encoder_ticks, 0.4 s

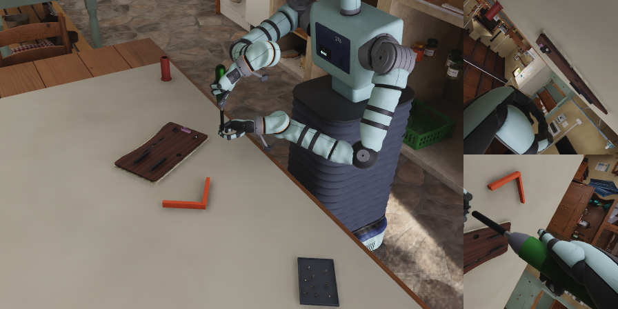R joints 83 9 -46 85 59 -146 51, 584 -5 279, 38 -78 -49, 83 52 -19, 0, tips 54 81 66, 17 34 76, 4 22 60. L joints 32 23 -44 104 -27 -39 -9, 570 31 113, 98 19 -7, -20 98 -5, 0, tips 15 -33 90, 16 -44 91, 6 -37 60. Torso joints 206. Base. Camera 1173 1195 1003, -39 -70 -59, -88 48 0
2992,2148,1527,3011,2719,388,2630,0,54,81,66,17,34,76,4,22,60,2411,2306,1546,3237,1740,1603,1941,0,15,-33,90,16,-44,91,6,-37,60,206,0,0,2048

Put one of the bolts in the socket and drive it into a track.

2994,2147,1531,3009,2721,387,2629,0,54,80,68,18,31,68,4,25,51,2411,2306,1546,3237,1740,1603,1941,0,15,-33,90,16,-43,91,6,-37,59,206,0,0,2048
